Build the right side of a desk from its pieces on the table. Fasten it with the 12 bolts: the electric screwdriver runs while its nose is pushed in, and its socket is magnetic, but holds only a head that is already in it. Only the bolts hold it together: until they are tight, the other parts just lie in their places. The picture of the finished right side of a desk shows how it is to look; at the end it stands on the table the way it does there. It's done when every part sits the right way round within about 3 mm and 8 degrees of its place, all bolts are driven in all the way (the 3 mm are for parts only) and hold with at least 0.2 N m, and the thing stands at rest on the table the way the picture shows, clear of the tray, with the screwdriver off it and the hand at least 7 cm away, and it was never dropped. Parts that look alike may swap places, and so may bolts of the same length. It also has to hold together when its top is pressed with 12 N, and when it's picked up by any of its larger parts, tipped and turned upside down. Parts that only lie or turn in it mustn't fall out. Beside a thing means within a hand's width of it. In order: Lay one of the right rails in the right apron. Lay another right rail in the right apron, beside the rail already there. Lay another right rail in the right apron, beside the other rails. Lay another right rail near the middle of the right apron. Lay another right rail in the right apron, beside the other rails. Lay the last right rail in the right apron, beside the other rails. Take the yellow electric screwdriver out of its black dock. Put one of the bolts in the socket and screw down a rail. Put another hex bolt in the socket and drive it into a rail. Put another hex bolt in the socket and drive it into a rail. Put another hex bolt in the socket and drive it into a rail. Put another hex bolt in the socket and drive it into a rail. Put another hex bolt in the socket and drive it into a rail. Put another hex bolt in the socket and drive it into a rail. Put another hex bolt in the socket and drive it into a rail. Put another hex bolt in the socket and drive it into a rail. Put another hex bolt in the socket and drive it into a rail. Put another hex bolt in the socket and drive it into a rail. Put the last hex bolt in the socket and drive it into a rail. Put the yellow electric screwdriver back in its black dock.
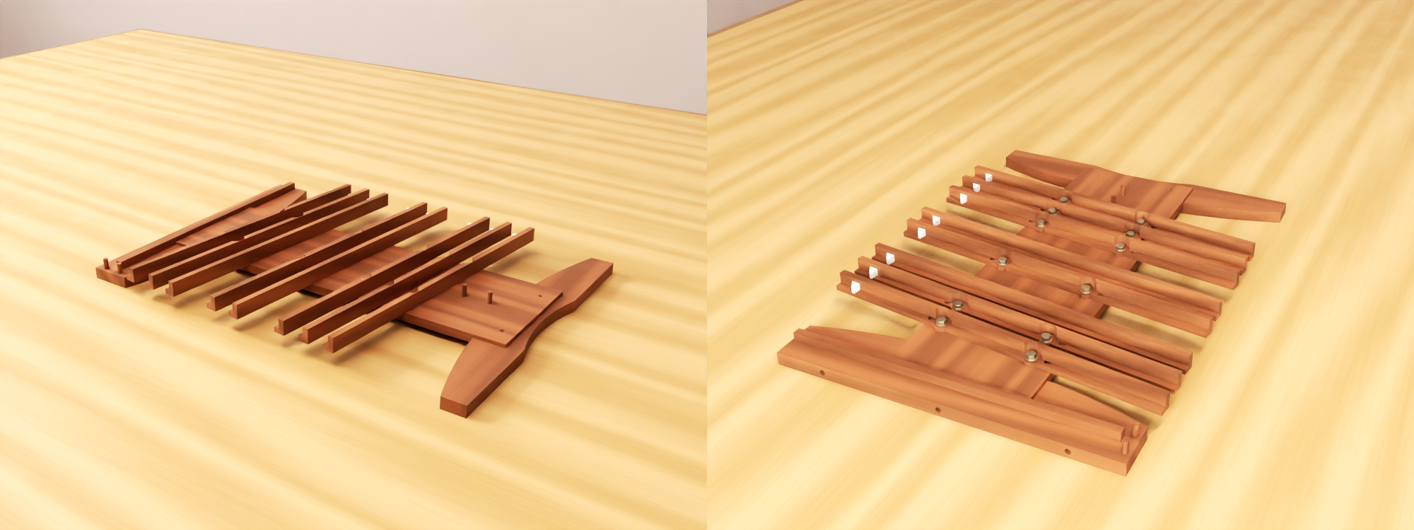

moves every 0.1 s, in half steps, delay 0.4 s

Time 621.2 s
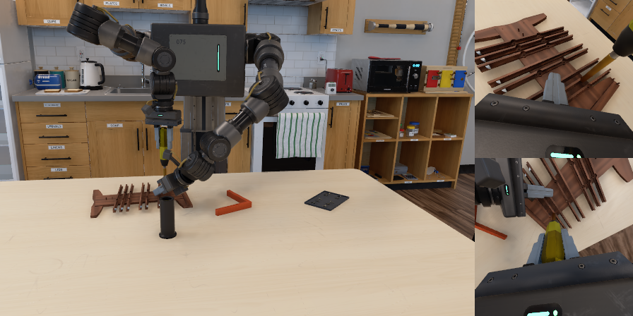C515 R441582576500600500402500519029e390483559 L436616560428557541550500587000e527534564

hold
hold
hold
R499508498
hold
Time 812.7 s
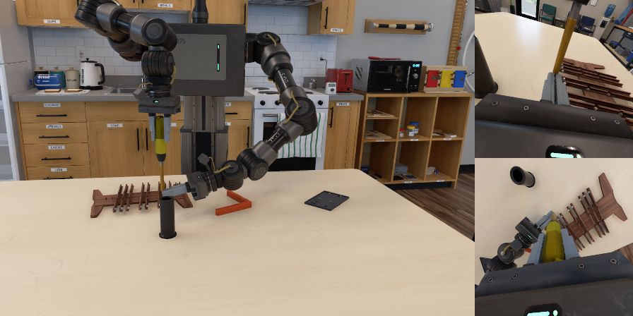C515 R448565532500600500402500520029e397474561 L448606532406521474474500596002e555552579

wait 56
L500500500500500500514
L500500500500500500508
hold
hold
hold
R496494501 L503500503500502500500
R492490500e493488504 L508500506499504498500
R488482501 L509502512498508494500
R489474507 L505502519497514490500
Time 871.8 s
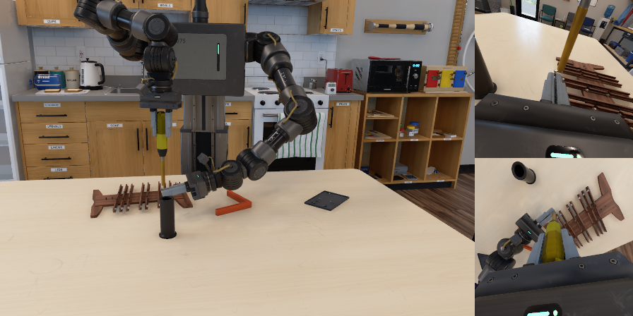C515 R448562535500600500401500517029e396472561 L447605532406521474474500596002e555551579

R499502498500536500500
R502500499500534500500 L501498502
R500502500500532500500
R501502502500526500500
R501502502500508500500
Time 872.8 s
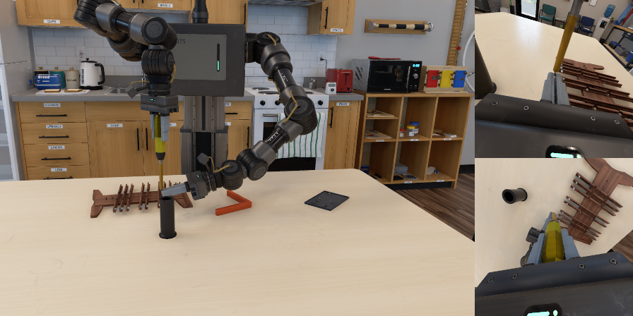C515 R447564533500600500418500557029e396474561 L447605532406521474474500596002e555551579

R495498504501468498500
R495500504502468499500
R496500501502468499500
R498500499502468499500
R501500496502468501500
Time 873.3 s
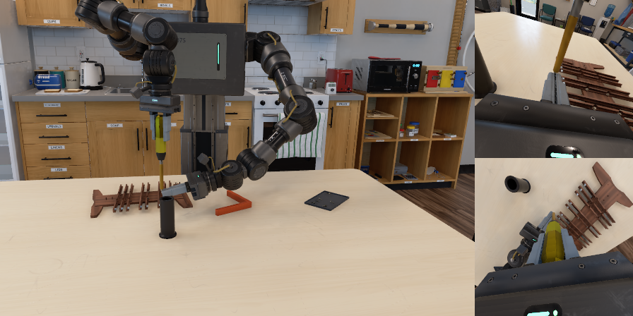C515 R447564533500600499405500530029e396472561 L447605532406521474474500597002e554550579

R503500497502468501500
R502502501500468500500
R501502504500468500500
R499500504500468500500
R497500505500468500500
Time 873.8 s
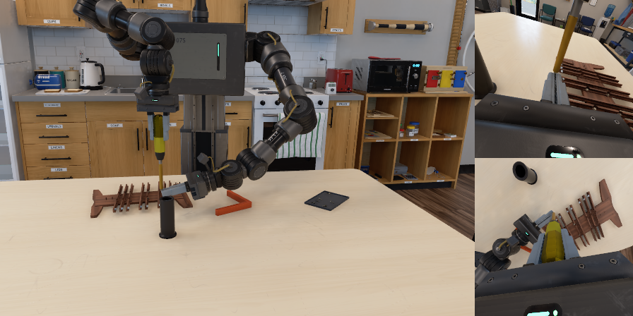C515 R447564533500600500400500504029e397470561 L447605532406521474474500596001e554550579

R497500503502468499500
R496500501502468499500
R498502501502468499500
R498502501500472500500
R501500502500494500500
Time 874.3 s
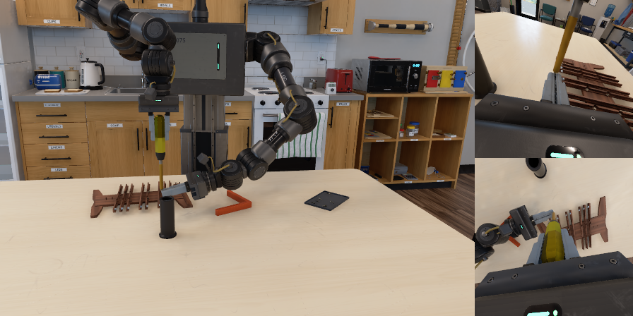C515 R447564533500600499403500475029e397469562 L447605532406521474474500596002e554550579

R501500502502520501500
R502500501502522501500
hold
R501502502500502500500
hold
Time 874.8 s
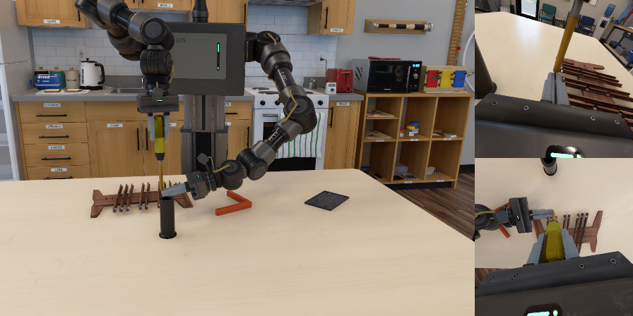C515 R447564533501600499409500459029e397468562 L447605532406521474474500596001e554550579

R499500502
hold
hold
hold
hold
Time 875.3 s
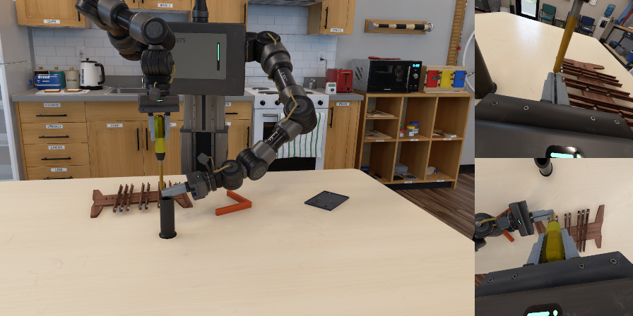C515 R447564533500600499406500467029e397469562 L447605532406522474474500596002e554550579

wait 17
R501500502502510499500
R500500500502522499500
R500500500502530499500
R498500501500532500500
R499500502500532500500
R499500504500532500500
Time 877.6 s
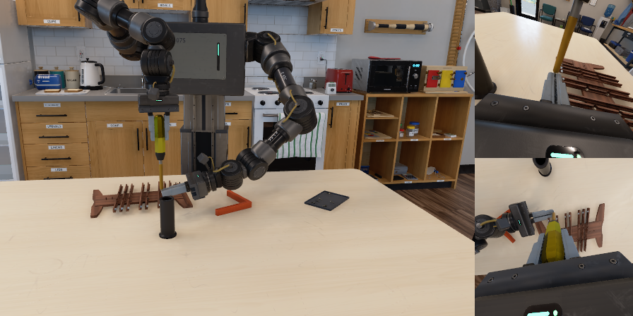C515 R447564533501600500404500473029e397469562 L447605532406521474474500596002e554550579

R502500506501532502500
R505500505502532501500
R505500503502532499500
R504498499502532499500
R501498498502532499500
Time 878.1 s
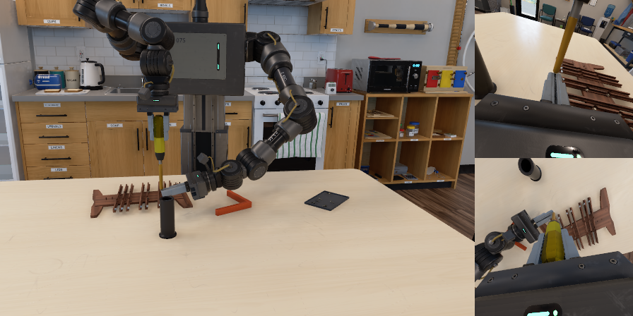C515 R447564533501600499400501502029e396471561 L447605532406521474474500597002e554550579

R501498498502532499500
R500498500500532500500
R499496502501532498500
R499496504501530498500
R500498500500496500500
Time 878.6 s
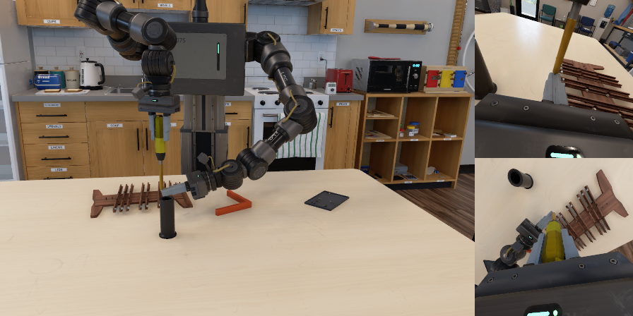C515 R447564533500600500405500531029e397473561 L447605532406521474474500596000e555550579

hold
L500498500
hold
hold
hold
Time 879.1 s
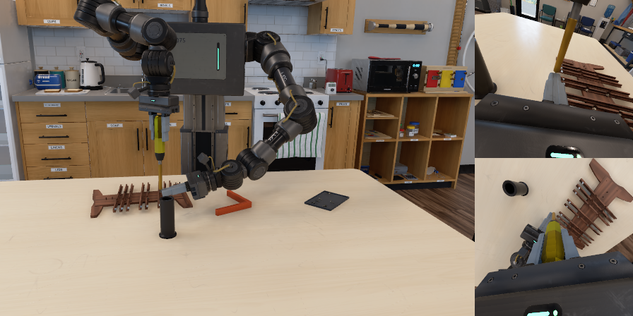C515 R447564533499600500409499540029e397474560 L447605532406521474474500596000e554550579

hold
hold
hold
R501498502
hold
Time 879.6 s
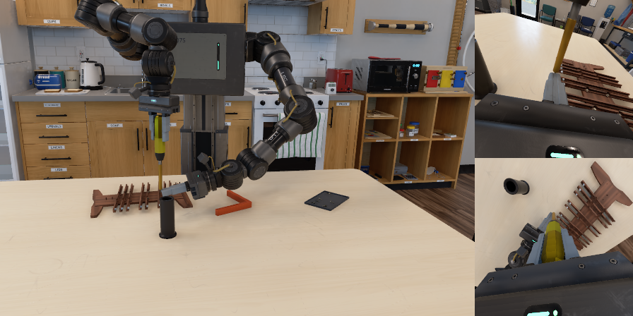C515 R447564533499600500408499540029e397474560 L447605532406521474474500596000e555550579

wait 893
L501500502
R498494501 L505500503499502498500
R494490500 L508502506499504498500
R485486500 L508502514498510494500
R476488504 L501506525499516488500
R468492511 L489506530497526482500
R462496519 L478508535498534478500
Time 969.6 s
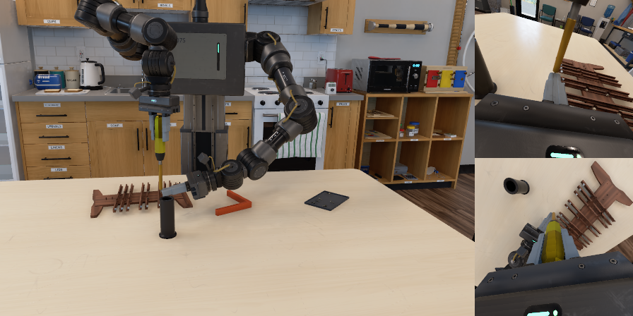C515 R447564533499600500408500540029e396474560 L448605533406522475474500597000e555550579

R453502527 L475508538498538476500
R447510533 L476508540498540476500
R442518539 L478508539498542476500
R441520543501500498500 L479508537498542478500
R439522543e431510515 L478508539499542480500
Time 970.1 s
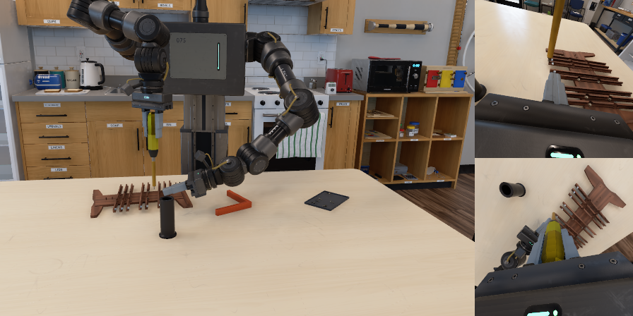C515 R440562535499600499408500540029e386473561 L446607539406534494495504600000e551541572

R443522540 L478508539499542482500
R452524536 L482510532500536484500
R461524531 L486516526499530488500
R475522521 L492520517500518492500
R485520514 L495520512501510496500
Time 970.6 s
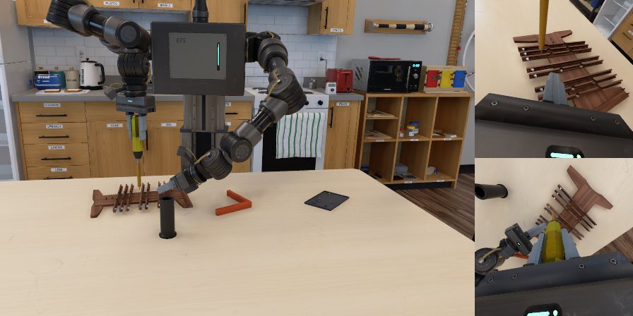C515 R425568545501600500408501540029e369476564 L440609549418551526532503595000e535530564

R494514508 L499516504
R499506504 L501512502
L500506500
R500500500 L500502500
R500498500
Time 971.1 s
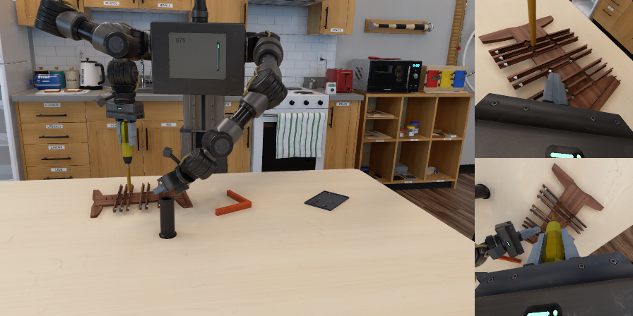C515 R417574551501600500409501540029e363480566 L437613554429557541550500587000e524529563

hold
hold
hold
hold
hold
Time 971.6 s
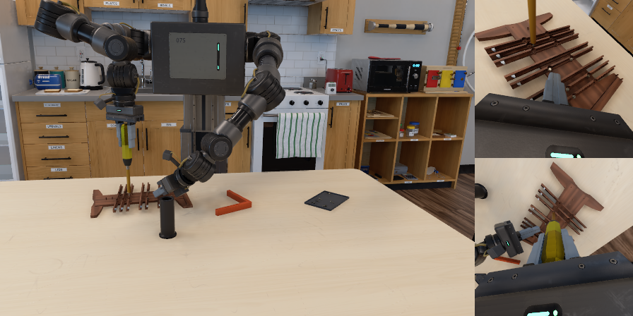C515 R417575551501600500409501540029e363480566 L437615554429557541550500587000e524530564

hold
hold
hold
hold
hold
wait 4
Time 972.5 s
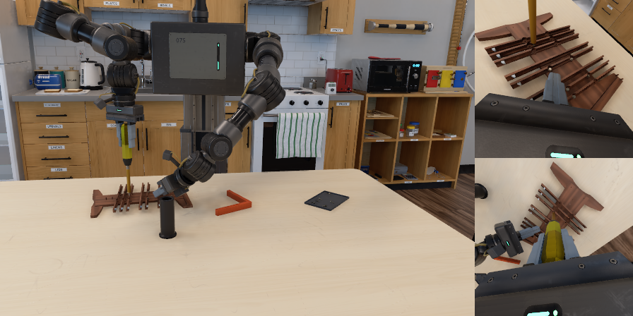C515 R417574551501600500409501540029e363480566 L437615554429557541549500587000e524530564

hold
hold
hold
hold
hold
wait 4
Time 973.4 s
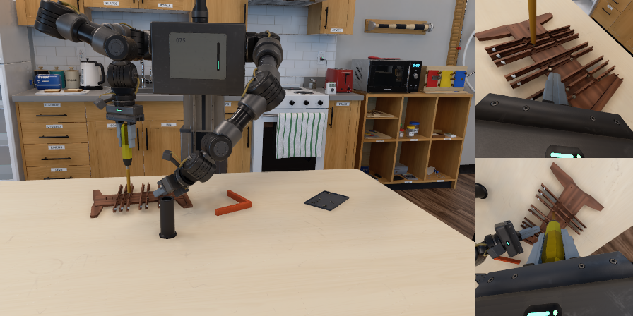C515 R417574551501600500409501540029e363480566 L437615554429557541549500587000e524530564

hold
hold
hold
hold
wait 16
R501504502
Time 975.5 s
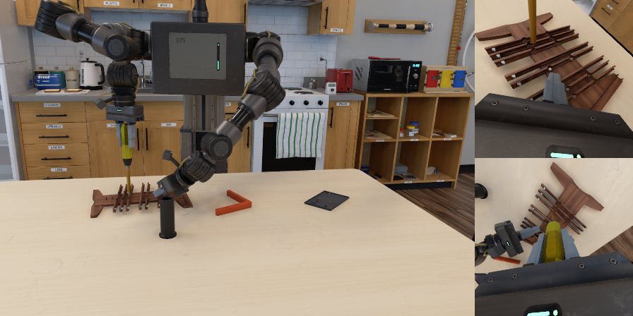C515 R417574551501600500409501540029e363480566 L437615554429557541549500587000e524530564

R503508503
R502510501
R502510499
R502510499
R502508501
R502504501
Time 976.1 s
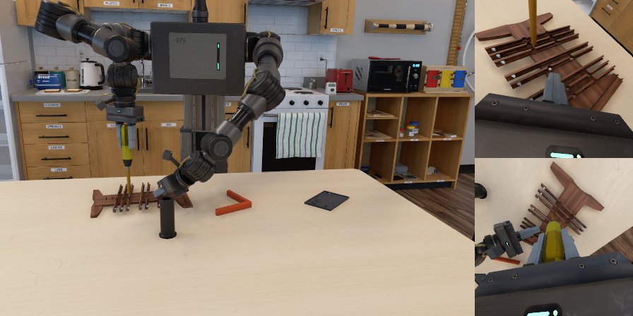C515 R417576552501600500409501540029e363481565 L437615554429557541549500587000e524530564

R501504502
R500502500
R500502500
hold
R502500499
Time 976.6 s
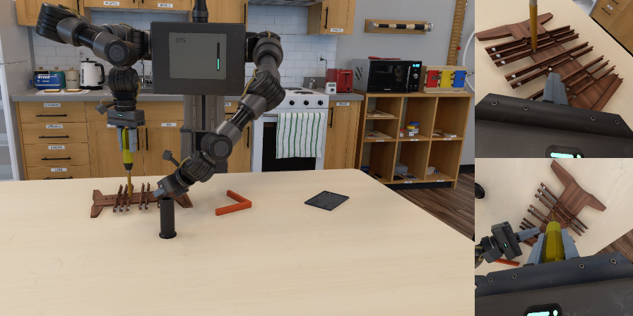C515 R417578551501600500409500540029e364483565 L437615554429557541549500587000e524530564

hold
R502500501
R501500504
R499500502499500498500
R498500501
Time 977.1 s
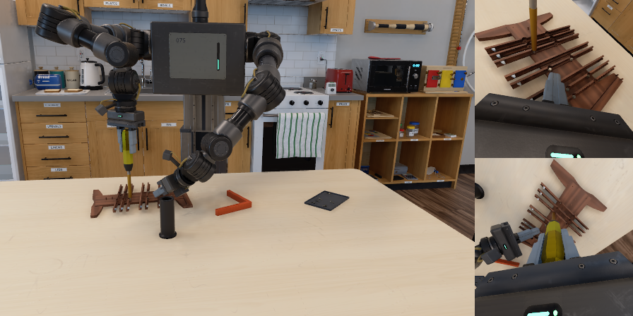C515 R417579551500600500409500540029e364483565 L437615554429557541549500587000e524530564

R499502498
hold
hold
R501504502
R501506502
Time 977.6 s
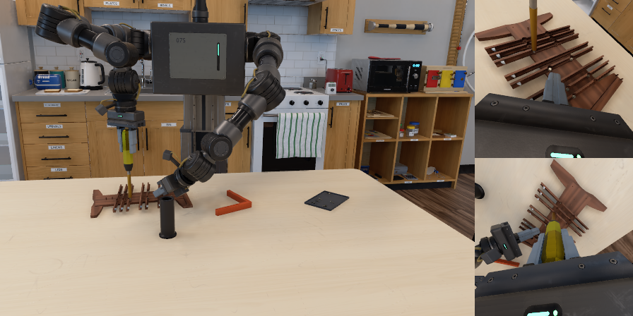C515 R417579552501600500409501540029e363483565 L437615554429557541549500587000e524530564

R500508500
R500498500
hold
hold
hold
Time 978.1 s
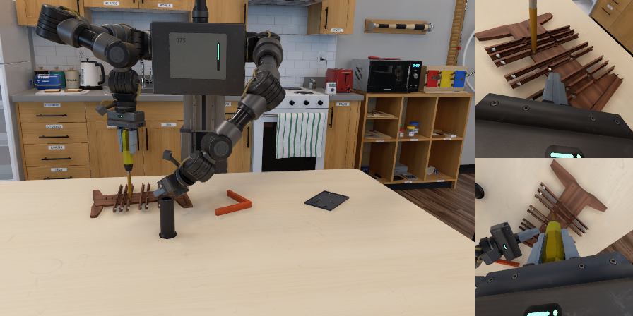C515 R417579552501600500409501540029e364484565 L437615554429557540549500587000e524530564

hold
hold
hold
hold
hold
hold
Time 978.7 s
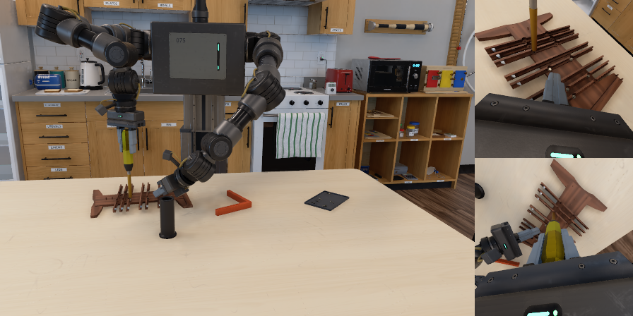C515 R417579552501600500409501540029e363484565 L437615554429557541549500587000e524530564

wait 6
R500498500
hold
R499500498
R499502498
R500502500
R501498502
R501500502
hold
hold
hold
hold
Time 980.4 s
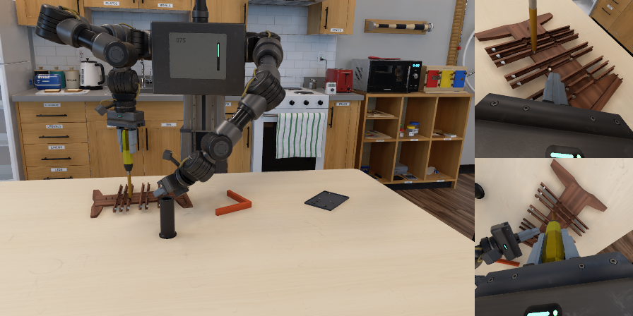C515 R417579551501600500409501541029e363484565 L437615554429557541549500587000e524530564

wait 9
R502494501
R503486503
R501478504
R499476504
R501484504
hold
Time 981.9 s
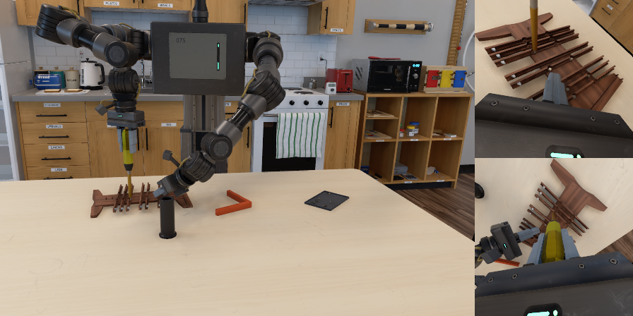C515 R418578552501600500409501541029e363483565 L437615554429557541549500587000e524530564

hold
hold
hold
hold
hold
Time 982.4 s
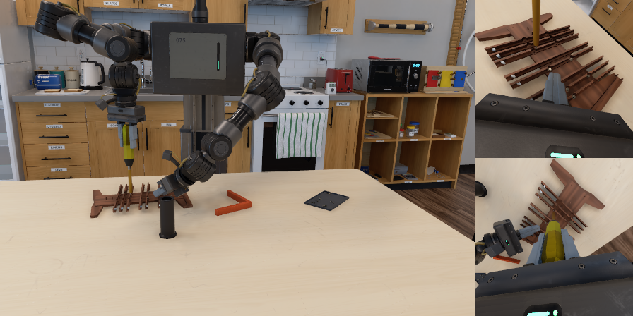C515 R418575552501600500409501540029e363481565 L437615554429557541549500587000e524530564

hold
hold
hold
hold
hold
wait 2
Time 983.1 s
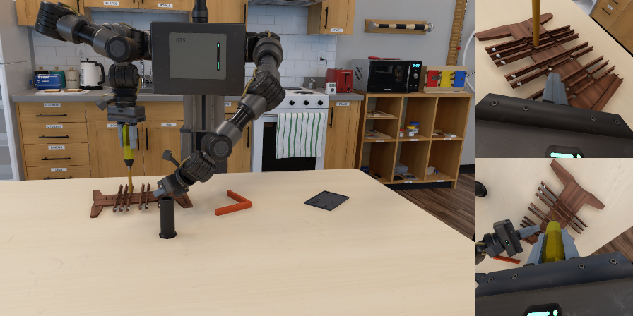C515 R418575552501600500409501540029e363481565 L437615554429557541549500587000e524530564

hold
hold
hold
hold
hold
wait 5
